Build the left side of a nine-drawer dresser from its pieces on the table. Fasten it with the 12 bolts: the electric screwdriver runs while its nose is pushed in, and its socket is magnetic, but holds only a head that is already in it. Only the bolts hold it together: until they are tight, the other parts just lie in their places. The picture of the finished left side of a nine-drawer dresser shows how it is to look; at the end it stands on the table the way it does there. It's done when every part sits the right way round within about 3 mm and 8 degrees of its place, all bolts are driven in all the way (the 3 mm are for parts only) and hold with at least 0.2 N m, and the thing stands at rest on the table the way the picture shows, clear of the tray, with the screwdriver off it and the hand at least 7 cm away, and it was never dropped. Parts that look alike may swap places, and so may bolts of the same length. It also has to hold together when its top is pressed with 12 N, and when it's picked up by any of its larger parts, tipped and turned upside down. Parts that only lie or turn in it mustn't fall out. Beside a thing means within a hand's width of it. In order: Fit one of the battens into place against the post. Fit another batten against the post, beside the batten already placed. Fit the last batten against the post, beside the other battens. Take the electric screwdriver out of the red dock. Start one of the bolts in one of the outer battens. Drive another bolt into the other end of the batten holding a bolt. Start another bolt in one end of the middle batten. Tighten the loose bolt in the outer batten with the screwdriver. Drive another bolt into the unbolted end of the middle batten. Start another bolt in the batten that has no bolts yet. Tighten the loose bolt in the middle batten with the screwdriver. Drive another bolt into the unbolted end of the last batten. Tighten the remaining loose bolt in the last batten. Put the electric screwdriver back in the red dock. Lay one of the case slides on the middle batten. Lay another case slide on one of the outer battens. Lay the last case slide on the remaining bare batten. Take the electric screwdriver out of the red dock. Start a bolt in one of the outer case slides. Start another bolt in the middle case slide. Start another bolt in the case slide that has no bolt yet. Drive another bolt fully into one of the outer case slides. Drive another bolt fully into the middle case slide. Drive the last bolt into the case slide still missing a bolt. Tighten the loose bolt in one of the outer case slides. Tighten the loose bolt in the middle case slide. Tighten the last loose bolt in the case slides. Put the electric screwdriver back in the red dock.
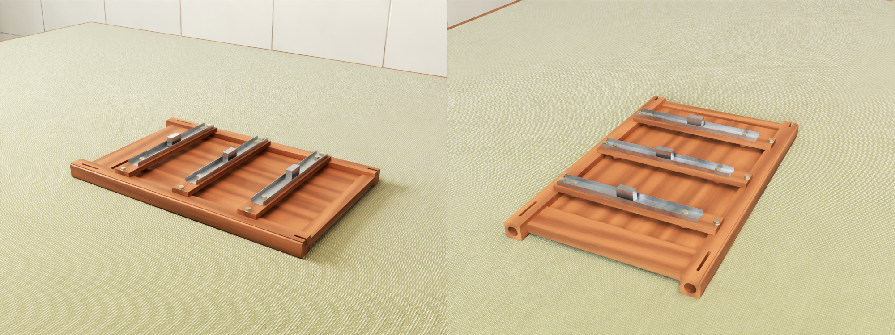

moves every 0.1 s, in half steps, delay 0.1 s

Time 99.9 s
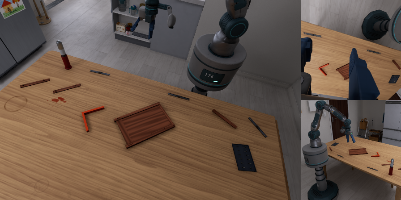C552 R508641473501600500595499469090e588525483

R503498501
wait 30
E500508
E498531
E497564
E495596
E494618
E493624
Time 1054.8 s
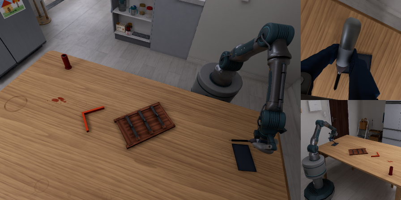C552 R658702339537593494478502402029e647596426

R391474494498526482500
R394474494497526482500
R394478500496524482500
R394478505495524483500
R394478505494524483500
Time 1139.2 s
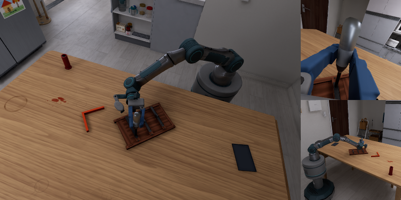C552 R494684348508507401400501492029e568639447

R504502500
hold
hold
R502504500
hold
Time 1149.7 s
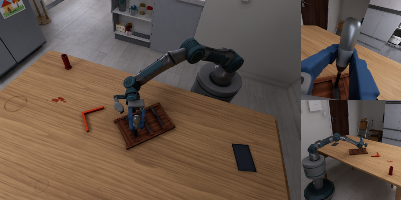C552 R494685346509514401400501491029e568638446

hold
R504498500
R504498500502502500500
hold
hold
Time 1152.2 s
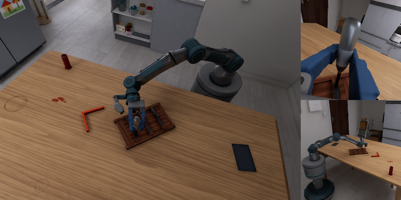C552 R494685344509519402400501491029e569637445

R502498500502500500500
hold
hold
hold
R502498500
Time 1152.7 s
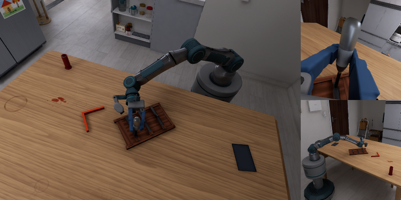C552 R494685344509519402400501491029e569637445

hold
R502498500502500500500
hold
hold
R504498500
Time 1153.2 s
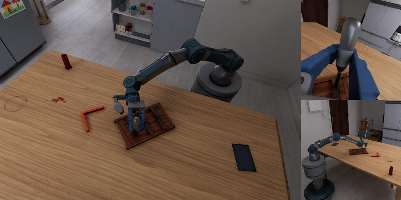C552 R494685344509520402400501491029e569637445

hold
hold
hold
hold
hold
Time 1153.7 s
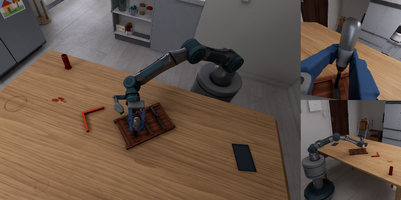C552 R494685344509521403400501491029e569637445

hold
hold
hold
hold
hold
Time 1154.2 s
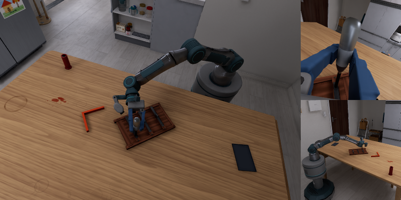C552 R494685344509521403400501491029e569637445

hold
hold
hold
hold
R502498500502500500500
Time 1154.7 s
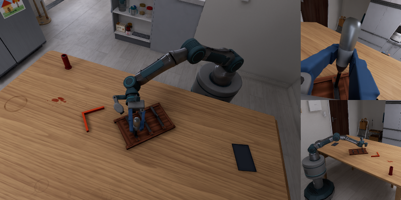C552 R494685344509521403400501491029e569637445

hold
R504498500
R504498500
hold
R504498500502500500500
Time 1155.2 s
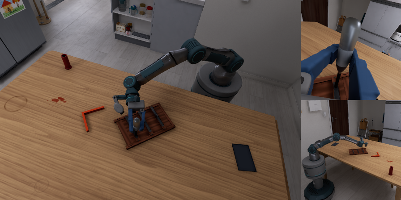C552 R494685344509522403400501491029e569637445

R504498500
R504498500
R504498500
hold
R504498500502500500500
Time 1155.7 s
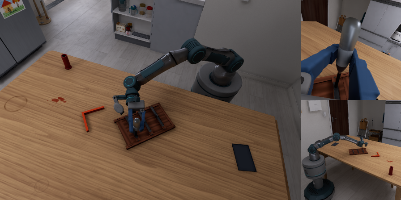C552 R494685343509522403400501491029e570637445

hold
R504498500
hold
R504498500502500500500
hold
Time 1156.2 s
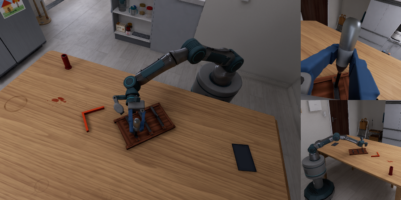C552 R494686343509523403400501492029e570637444

R504498500
hold
R504498500502500500500
R502498498
R502498498
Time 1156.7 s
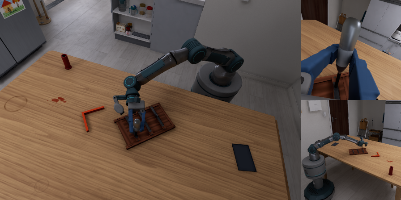C552 R495686343508525403400501491029e570637444

hold
R504498500500500500500
R504498498502500500500
hold
R502498498
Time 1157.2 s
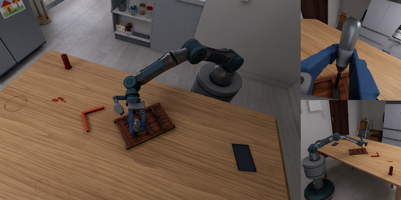C552 R495686342509526404400501491029e570637444

R502498500500500500500
R502498498502500500500
hold
hold
R502498500
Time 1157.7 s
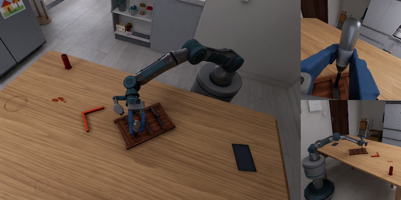C552 R494686342509528404400501491029e570637443

R502498500500500500500
R504498500502500500500
R504498500
hold
R502498500502500500500
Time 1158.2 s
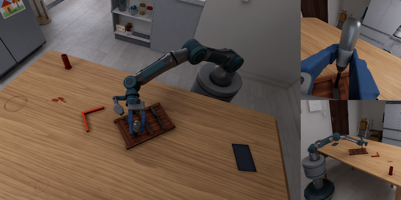C552 R494686341509529405400501491029e570637443

hold
R504498500
R504498500502500502500
R504500500
R502500500502500500500
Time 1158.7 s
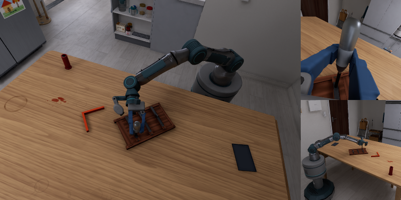C552 R495686341509530405400501491029e570637443

hold
R502498500502500500500
R502498500
hold
R504500500502500500500
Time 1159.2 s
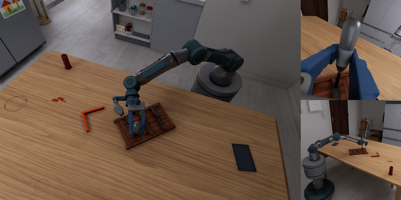C552 R495687340509531405400501491029e570637443

hold
R504498500502500502500
R502498500
R502498500502500500500
R502500500502500500500
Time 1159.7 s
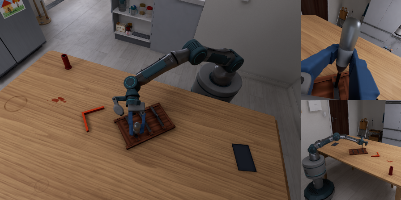C552 R495687340508533406400501492029e571637442

R504500500
R504498500502500502500
R504498498
R504500498502500500500
R504500498502500500500
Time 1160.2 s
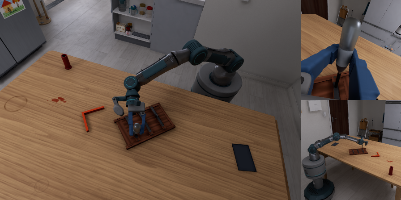C552 R495687339508534406400501492029e571637442

hold
hold
R502498500502500500500
hold
R504498500
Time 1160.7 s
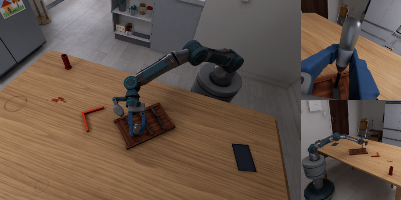C552 R495687339508536407400501492029e571637442

hold
R504498500502500500500
hold
R502498500502500500500
hold
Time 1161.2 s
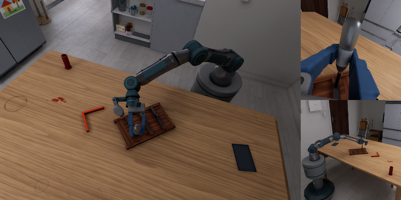C552 R495687339508537407400501492029e571637441

R504498500502500500500
R504498500
R504498500502500500500
R504498500
R504498500502500500500
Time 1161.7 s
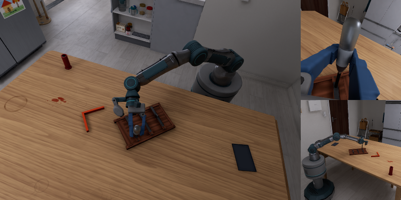C552 R495688338508539408400501492029e571637441

hold
R504498500
hold
R504498500502500500500
R502498500
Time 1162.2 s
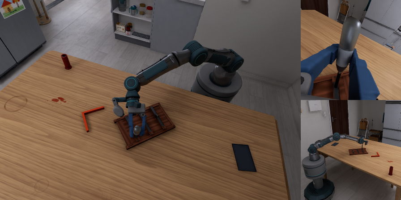C552 R495688338508540409400501491029e571637441

R502498500502500500500
R502498500502500500500
R504498498502500500500
R504498500
hold
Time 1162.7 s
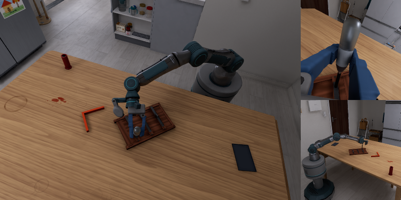C552 R495688337508542409400501491029e571638440

hold
hold
hold
hold
hold
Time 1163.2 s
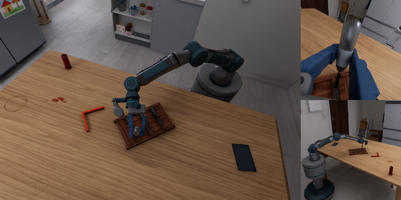C552 R495688337508542409400501491029e571638440

R502498500502500500500
R504500498504502500500
R504500498504502500500
R504498498504500500500
R504498498
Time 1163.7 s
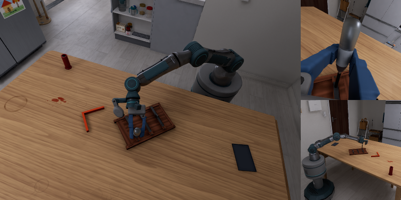C552 R495689336507544410400501492029e572638439

R504498498502500500500
R504498498504500500500
R504498498504500500500
R504498500502500500500
R504498500502500500500
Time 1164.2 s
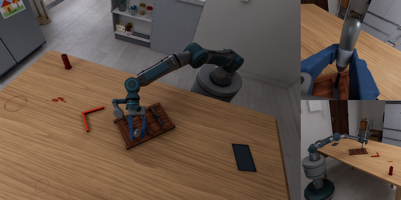C552 R495689335508547412400501492029e572639438

R504500498504500500500
R502500498504500500500
hold
R502498500502502500500
R504500500504502500500
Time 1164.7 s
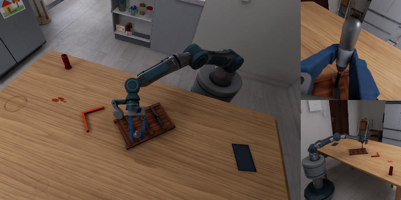C552 R495690335508550413400501492029e572640437

R504500498504500500500
R504500500504500500500
R502500500
R502500498504500500500
R504500498
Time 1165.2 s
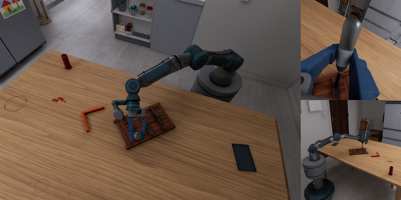C552 R495690334507553415400501492029e572641437

R504498498502500500500
R504496498502500500500
R504496496504500500500
R504486496
R504468496
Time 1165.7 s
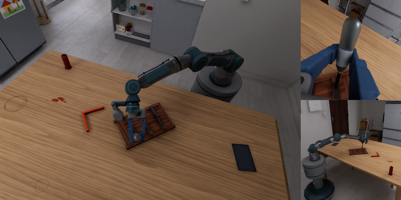C552 R495691332507556417400501492029e572643435

R506448496
R506434496
R510430503
R515438511
R524452522
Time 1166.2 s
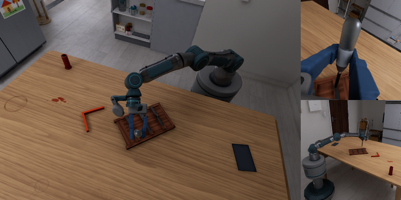C552 R496677332507556417400501492029e573641435

R532468530
R537476537
R543478541502498500500
R539480537
R530486528
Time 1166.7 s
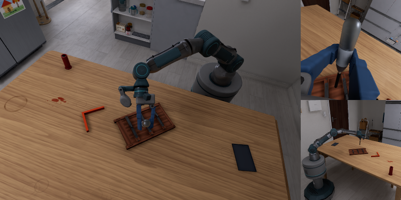C552 R505670340507555417400501492029e581622441

R519492517
hold
hold
R504496502
hold
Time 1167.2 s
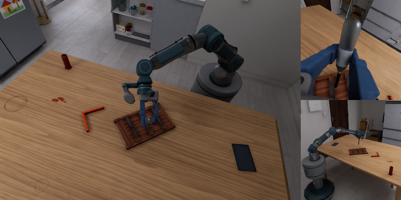C552 R508669343508556418400501492029e584616444

hold
hold
hold
B500497500
B500487500
B501473500
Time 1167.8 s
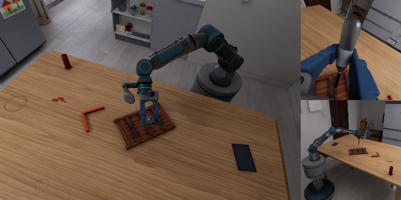C552 R507669343507556418400501492029e584616444

B501459500
B501449500
B501443500
B501440500
B501441501
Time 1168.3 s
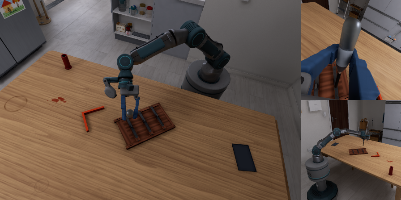C552 R483669351507556417400501492029e562616451

B501446501
B501454500
B501465500
B501480500
hold
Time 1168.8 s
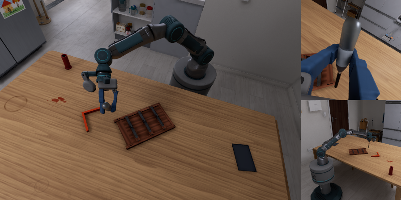C552 R459669357508556417400501491029e537616458

hold
hold
hold
hold
hold
